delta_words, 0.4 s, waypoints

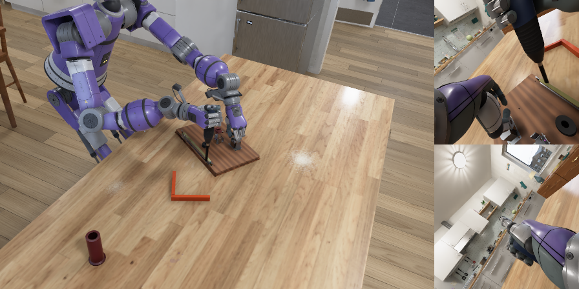R 90 719 1105, 98 -9 18, 18 -7 -98, 0, tips 65 95 80, 21 36 77, 5 34 74, -11 32 72. L 126 886 1169, 0 100 0, -43 0 91, 2, tips 17 -34 106, 18 -59 108, 6 -44 74, -10 -40 66. Base. Camera 1717, 5 62 79, 100 -8 0

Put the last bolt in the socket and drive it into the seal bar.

R down 4 away 1 tipaway 0t499500500i501503493m500503493r500502495 L right 0 close 1t500500500i500500500m500500500r500500500 B500500500
